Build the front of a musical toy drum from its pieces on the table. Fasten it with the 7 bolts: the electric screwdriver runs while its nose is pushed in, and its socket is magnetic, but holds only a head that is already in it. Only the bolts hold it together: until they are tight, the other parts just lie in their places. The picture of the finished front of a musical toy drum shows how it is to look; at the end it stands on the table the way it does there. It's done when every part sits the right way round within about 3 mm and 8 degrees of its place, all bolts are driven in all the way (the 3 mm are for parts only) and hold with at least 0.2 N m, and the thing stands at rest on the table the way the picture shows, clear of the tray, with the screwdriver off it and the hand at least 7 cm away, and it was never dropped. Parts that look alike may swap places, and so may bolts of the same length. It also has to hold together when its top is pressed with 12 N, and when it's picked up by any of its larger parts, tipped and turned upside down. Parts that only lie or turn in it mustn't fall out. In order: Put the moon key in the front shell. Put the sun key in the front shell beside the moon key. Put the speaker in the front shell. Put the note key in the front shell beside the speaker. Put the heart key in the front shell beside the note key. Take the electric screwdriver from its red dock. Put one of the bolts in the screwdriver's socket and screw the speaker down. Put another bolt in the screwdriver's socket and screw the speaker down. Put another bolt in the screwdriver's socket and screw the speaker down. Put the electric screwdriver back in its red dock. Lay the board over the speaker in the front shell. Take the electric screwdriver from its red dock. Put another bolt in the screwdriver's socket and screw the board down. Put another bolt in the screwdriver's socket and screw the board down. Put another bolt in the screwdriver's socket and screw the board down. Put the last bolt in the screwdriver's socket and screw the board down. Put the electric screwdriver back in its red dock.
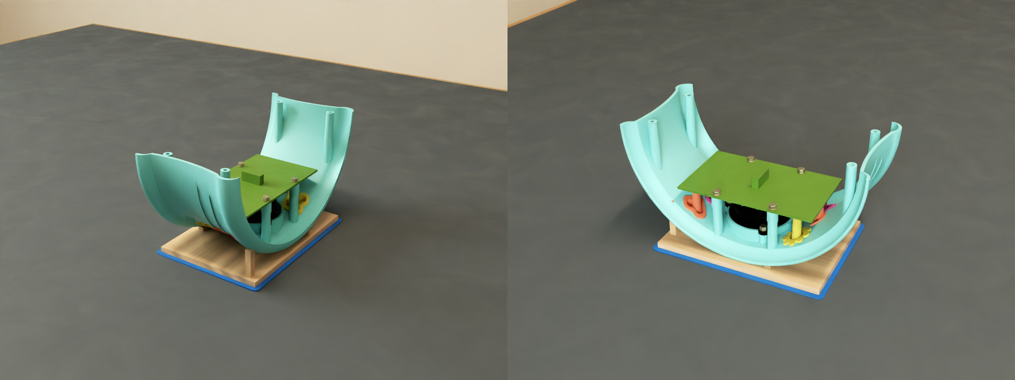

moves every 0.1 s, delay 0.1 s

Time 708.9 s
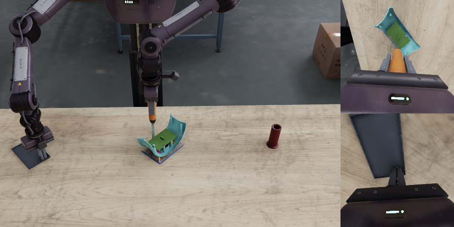C542 R371798514500600500577501564002e364685575 L482747528500600500501500400035e543640549

hold
hold
hold
hold
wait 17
R500496502 L501500501
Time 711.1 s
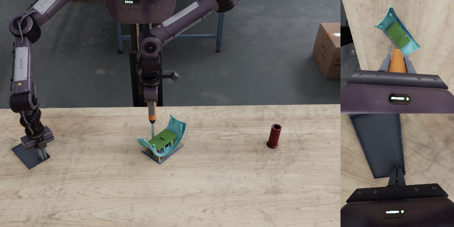C542 R371798514500600500577500564002e364685575 L482747528500600500501500400035e543640549

R500491502 L501501501
R505485502497495500500 L501502501
R515482504493486499500e483486513 L501503501
R526484506488476498500 L501503502
R537489507484467498500 L501504502
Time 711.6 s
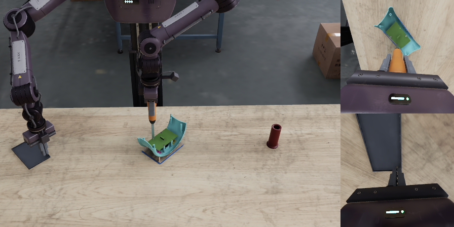C542 R377791515502599490562507578002e356679581 L482748528500600500501500400035e542640549

R543492509482463498500
R544491510481462498500 L501503501
R544491510481462499500
R543491508479463500500
R542490507477464503500
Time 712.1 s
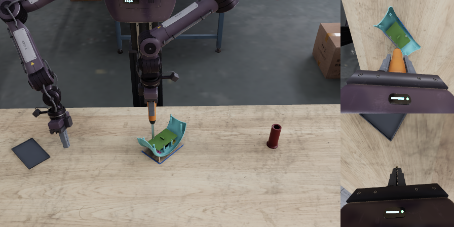C542 R401786519521590463498539592002e349676592 L482748528500600500501500400035e542640549

R542490507475466507500e498501504 L502503502
R543490508473468509500
R542490508472469510500
R542491510471470512500 L501503501
R542491510470471513500
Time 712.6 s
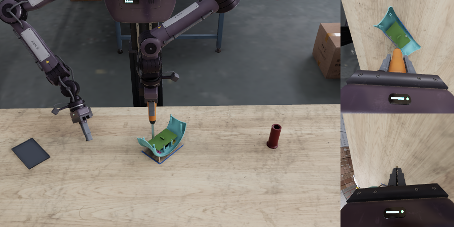C542 R424781524537571440443568545002e349679594 L482748528500600500501500400035e542641549

R542491510469473514500
R543491511468476516500
R543491512467480518500e524529489 L502503501
R541489512466483519500
R539488511465485519500
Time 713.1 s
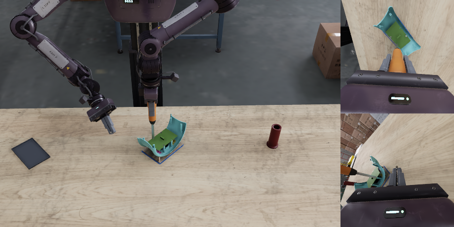C542 R446777530549543424417550476002e360693589 L482748528500600500501500400035e542641549

R538489510467486519500
R534490509471488517500
R528492508476490513500 L501503501
R520494506483492509500
R513496504490495506500e511505494
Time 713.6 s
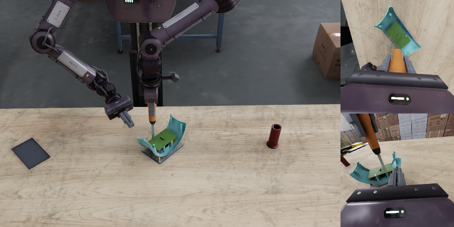C542 R462772534556520420417508444002e372704588 L482749528500600500501500400035e542641549

R507498502495498504500
R503499501 L501503501
R500499501499500500500 L501504502500500500500
R500499501
hold
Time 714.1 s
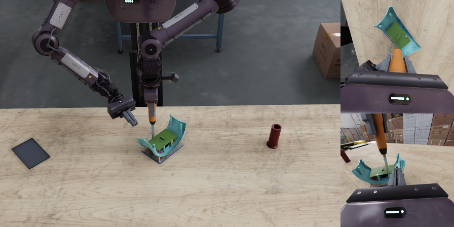C542 R464772535558516420419500442002e375706586 L482749528500600500501500400035e542641549

hold
L500503502
hold
hold
L501504502
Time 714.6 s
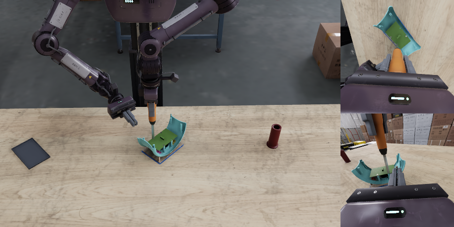C542 R464772535558516420419500442002e375706586 L482749528500600500501500400035e542641549

hold
hold
L502503502
hold
hold
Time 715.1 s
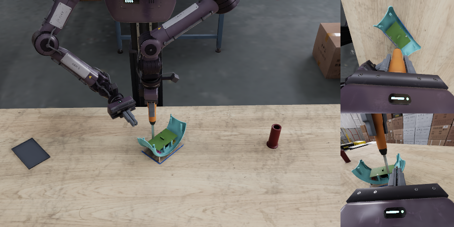C542 R464772535558516420419501442002e375706586 L482749528500600500501500400035e542641549

hold
hold
hold
hold
hold
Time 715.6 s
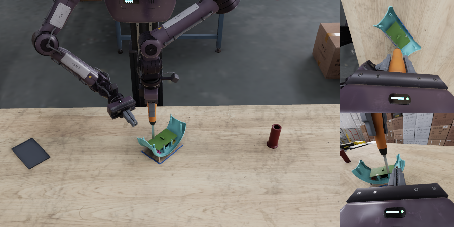C542 R464771535558516420419500442002e375706586 L482749528500600500501500400035e542641549

hold
hold
hold
hold
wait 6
L501498502500499500500
